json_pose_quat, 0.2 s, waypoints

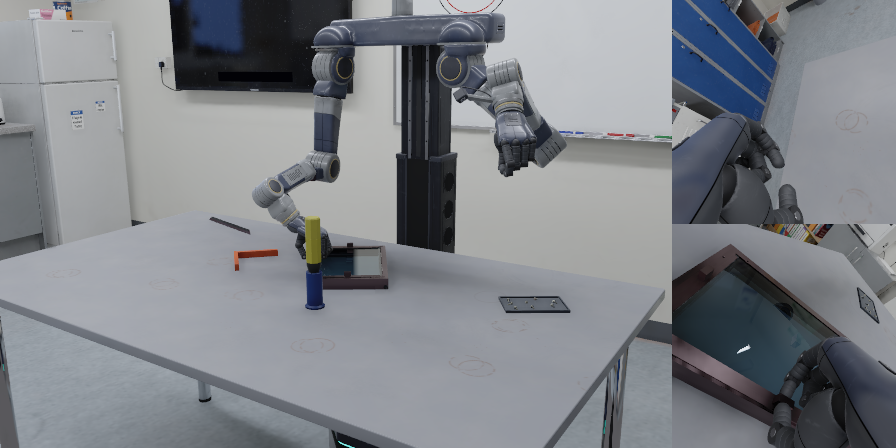R 348 -86 29, -3 6 -100, -51 86 6, 0, tips 18 36 106, 19 55 108, 7 44 66, -10 42 59, -22 41 54. L 420 491 331, 0 0 -100, -82 -58 0, 8, tips 17 -30 107, 18 -64 107, 6 -44 74, -10 -40 66, -22 -39 59. Base. Camera 1801 1063 602, -78 -58 -24, -59 81 -2
{"right": {"position": [0.348, -0.086, 0.029], "rotation": [0.005, 0.264, -0.964, -0.030], "gripper": 0.000, "thumb": [0.018, 0.036, 0.106], "index": [0.019, 0.055, 0.108], "middle": [0.007, 0.044, 0.066], "ring": [-0.010, 0.042, 0.059], "little": [-0.022, 0.041, 0.054]}, "left": {"position": [0.420, 0.491, 0.331], "rotation": [0.002, -0.888, 0.460, 0.001], "gripper": 0.008, "thumb": [0.017, -0.030, 0.107], "index": [0.018, -0.064, 0.107], "middle": [0.006, -0.044, 0.074], "ring": [-0.010, -0.040, 0.066], "little": [-0.022, -0.039, 0.059]}, "base": [0.000, 0.000, 0.000]}

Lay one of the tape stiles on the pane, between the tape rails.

{"right": {"position": [0.346, -0.082, 0.029], "thumb": [0.018, 0.039, 0.105], "index": [0.020, 0.052, 0.106], "ring": [-0.011, 0.042, 0.058], "little": [-0.021, 0.041, 0.054]}, "left": {"position": [0.420, 0.490, 0.331], "thumb": [0.017, -0.031, 0.106], "ring": [-0.010, -0.040, 0.065]}}
